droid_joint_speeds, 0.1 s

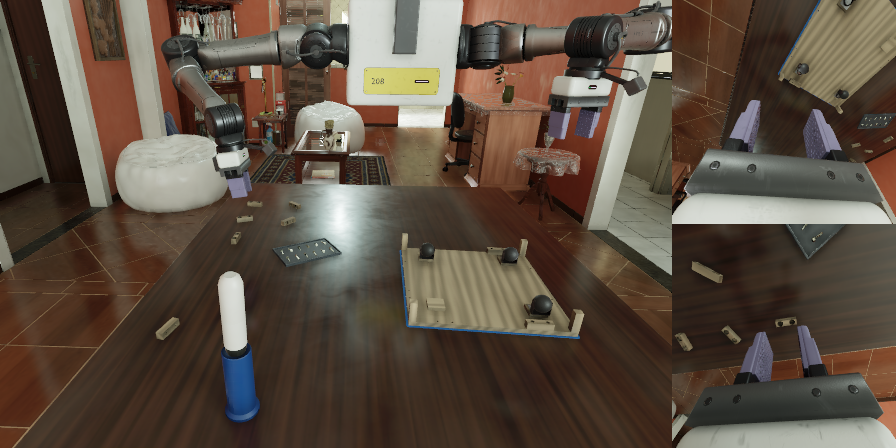R joints -16 87 -14 125 -103 62 -52, 313 -416 143, 1 16 -99, 100 -3 1, 34. L joints 101 61 -102 117 94 -86 -110, 453 299 321, 0 -1 -100, 26 -97 0, 55. Torso joints 383. Base. Camera 1295 -165 466, -92 -1 -39, -1 100 1

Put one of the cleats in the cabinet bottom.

[0.01, 0.03, -0.05, 0.02, -0.30, 0.22, 0.18, 0.64, 0.00, 0.00, 0.00, 0.00, 0.00, 0.00, 0.00, 0.41, -0.001, 0.000, 0.000, 0.00]
